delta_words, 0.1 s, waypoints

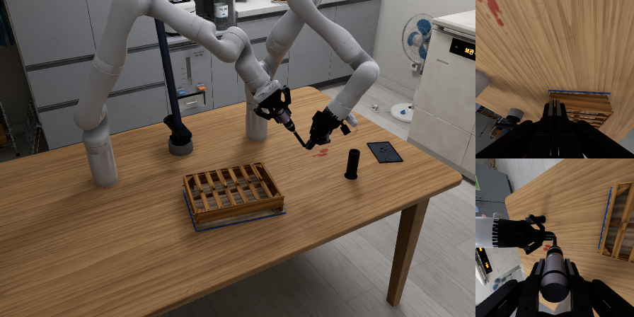R 137 662 1280, 52 83 21, -79 56 -25, 31. L 251 799 1319, -50 86 5, 16 15 -98, 2. Camera 955, -1 55 84, 100 1 0

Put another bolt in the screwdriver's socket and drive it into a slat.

R down 1 ccw 1 close 10 L up 1 cw 1 open 14
